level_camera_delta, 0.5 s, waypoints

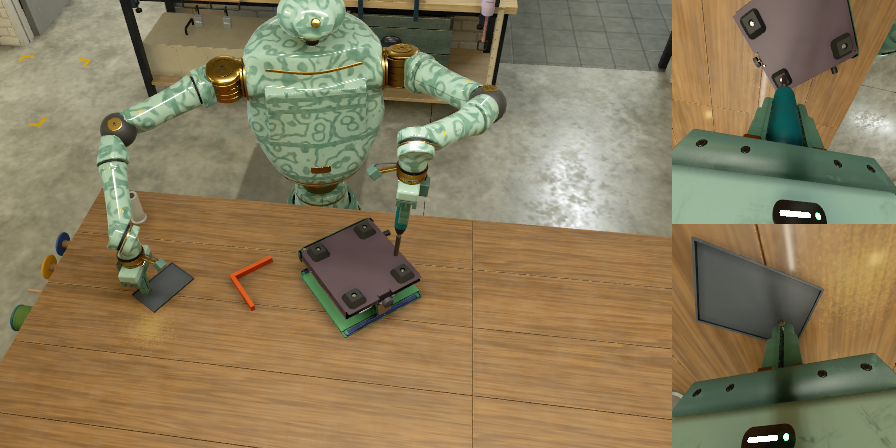R -567 1354 1032, 0 100 0, -11 0 -99, 3. L 130 1061 1017, -7 100 0, 17 1 98, 31. Base. Camera 1385, -2 73 68, 100 3 0

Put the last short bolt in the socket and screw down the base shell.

R608461504500495489497 L406462535497498532490 B500500500
